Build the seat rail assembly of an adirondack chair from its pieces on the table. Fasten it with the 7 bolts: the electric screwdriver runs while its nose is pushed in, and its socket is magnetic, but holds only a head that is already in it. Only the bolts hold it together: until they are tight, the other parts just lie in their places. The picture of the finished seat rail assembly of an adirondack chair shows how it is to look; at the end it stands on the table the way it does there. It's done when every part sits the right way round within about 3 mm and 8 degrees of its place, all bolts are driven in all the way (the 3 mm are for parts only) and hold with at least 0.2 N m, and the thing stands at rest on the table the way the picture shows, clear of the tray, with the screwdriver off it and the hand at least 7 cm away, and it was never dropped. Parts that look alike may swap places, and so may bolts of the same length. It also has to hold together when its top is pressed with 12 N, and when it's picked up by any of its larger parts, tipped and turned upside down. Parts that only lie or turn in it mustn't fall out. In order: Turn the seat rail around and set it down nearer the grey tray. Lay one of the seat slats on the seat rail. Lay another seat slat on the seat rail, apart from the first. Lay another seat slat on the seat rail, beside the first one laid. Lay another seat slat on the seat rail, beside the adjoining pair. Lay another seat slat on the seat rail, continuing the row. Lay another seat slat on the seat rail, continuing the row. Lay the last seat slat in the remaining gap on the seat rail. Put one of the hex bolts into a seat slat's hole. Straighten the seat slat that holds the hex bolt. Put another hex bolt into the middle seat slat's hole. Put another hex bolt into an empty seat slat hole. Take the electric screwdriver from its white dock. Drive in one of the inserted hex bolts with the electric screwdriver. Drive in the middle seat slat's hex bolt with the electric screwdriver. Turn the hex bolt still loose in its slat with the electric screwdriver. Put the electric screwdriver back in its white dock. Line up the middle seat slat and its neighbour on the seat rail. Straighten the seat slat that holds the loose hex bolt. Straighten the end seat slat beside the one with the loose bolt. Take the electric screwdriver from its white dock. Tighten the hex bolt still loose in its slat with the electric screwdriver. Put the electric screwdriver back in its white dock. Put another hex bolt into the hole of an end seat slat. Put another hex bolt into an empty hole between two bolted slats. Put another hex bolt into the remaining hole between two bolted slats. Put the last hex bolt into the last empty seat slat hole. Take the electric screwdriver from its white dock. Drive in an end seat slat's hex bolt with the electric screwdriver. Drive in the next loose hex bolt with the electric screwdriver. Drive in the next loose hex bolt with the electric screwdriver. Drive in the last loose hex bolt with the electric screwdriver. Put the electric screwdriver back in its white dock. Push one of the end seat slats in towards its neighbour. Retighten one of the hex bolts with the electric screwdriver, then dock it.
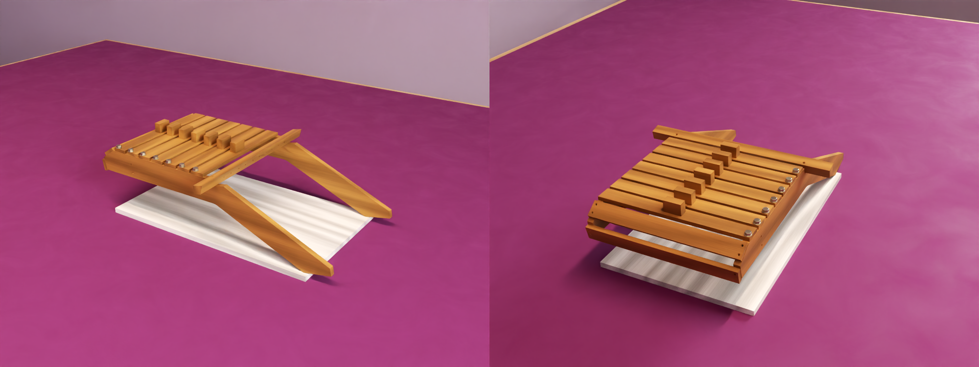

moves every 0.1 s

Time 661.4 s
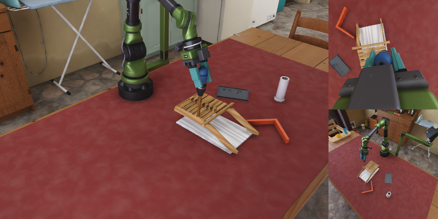C535 R537633477531590470431499428041e472559551

R500503500
hold
R500503500
hold
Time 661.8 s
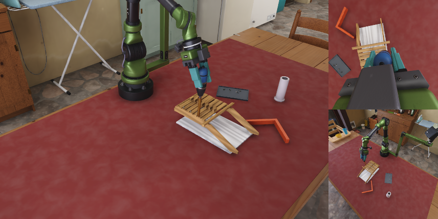C535 R537633477531590470431499428041e472559551

hold
hold
hold
hold
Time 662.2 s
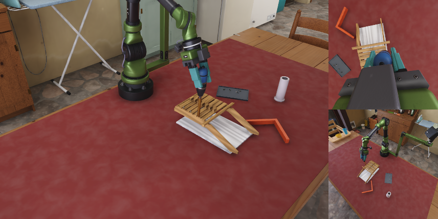C535 R537633477531590470431499428041e472559551

R501502500
hold
hold
hold
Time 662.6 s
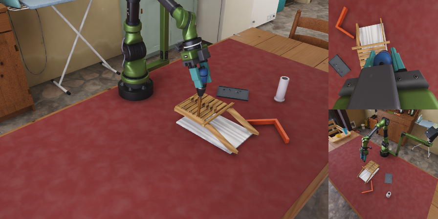C535 R537633477530590470431499428041e472559551

hold
hold
R500503500
hold
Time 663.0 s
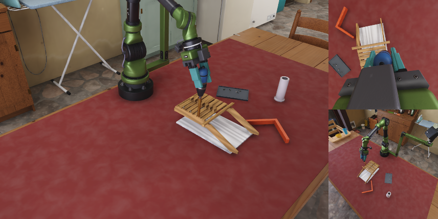C535 R537633477530590470431499428041e472559551

hold
hold
hold
hold
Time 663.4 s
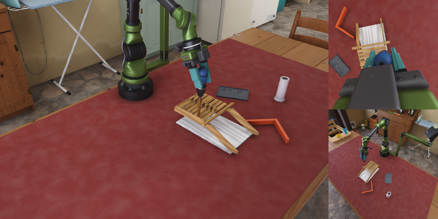C535 R537634477531590470431499427041e472559551

hold
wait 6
R500503500
hold
R500502500
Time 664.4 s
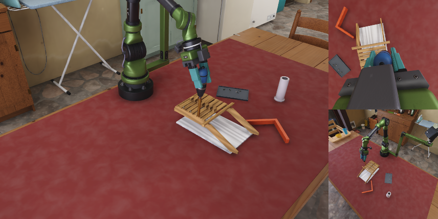C535 R537634477531590470431499428041e472559551

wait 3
R500503500
hold
R501503500
hold
R501503500
hold
hold
R500503500
hold
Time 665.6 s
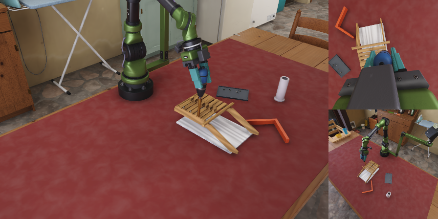C535 R537634477531590470431499428041e472559551

hold
R500503500
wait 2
R500502500
R501499500
R501498500
hold
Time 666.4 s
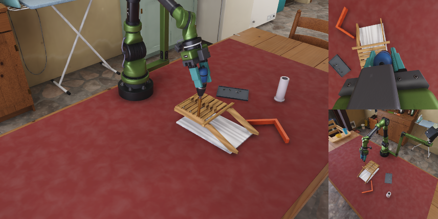C535 R537633477531590470431499428041e472559551

hold
hold
hold
hold
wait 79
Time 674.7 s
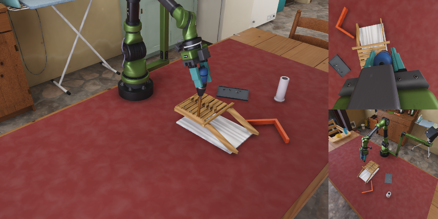C535 R537633477531590470431499428041e472559551

hold
hold
hold
hold
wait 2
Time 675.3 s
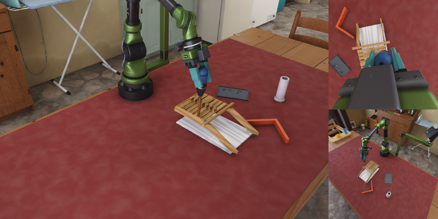C535 R537633477531590470431499428041e472559551

hold
hold
hold
hold
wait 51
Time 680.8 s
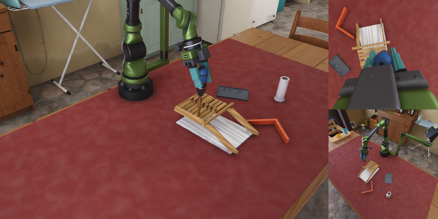C535 R537633477531590470431499428041e472559551

hold
hold
hold
hold
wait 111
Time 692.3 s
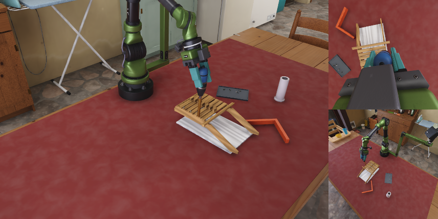C535 R537633477531590470431499428041e472559551

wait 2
R501500500
R501500499501500501500
R504500496503500503500
R507501493505500505500
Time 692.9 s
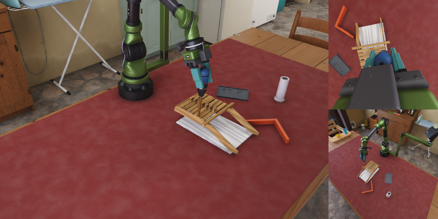C535 R538633475527592473431499428041e473559549

R510501490508500507500
R511502488509500509500
R513504487509500509500
R514505487509500509500
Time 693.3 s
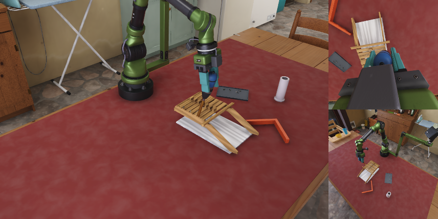C535 R543635471513598487431499428041e483562536

R515506487509500509500
R515506487509500509500
R513506489508500507500
R511504491506500506500
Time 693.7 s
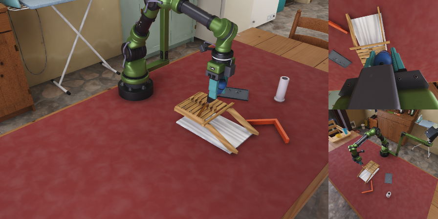C535 R548637466498600501431499428041e495571523

R508501493504500503500
R505497495502500502500
R501492497499500499500
R499488501497500497500
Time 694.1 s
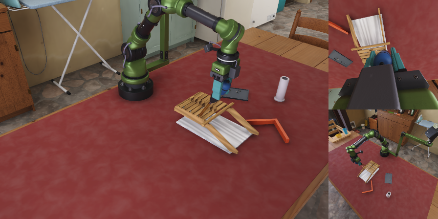C535 R550637464497600502431500427041e499575519

R490484508492500492500
R482481517487500486500
R475483524485501484500
R471487528485501485500
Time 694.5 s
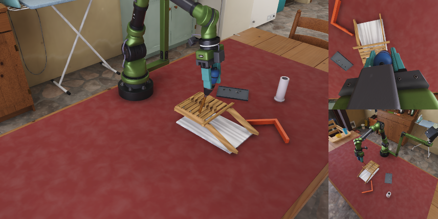C535 R542630472517597483431500428041e484563536

R471493528487500487500
R473497526489500489500
R480501519493500493500
R490503511
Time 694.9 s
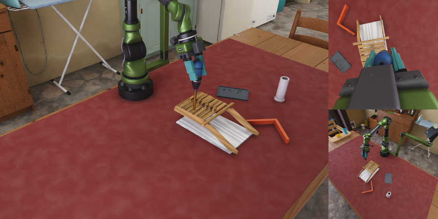C535 R532629482530590470431499428041e468559557

R497502504
R499501501
hold
hold
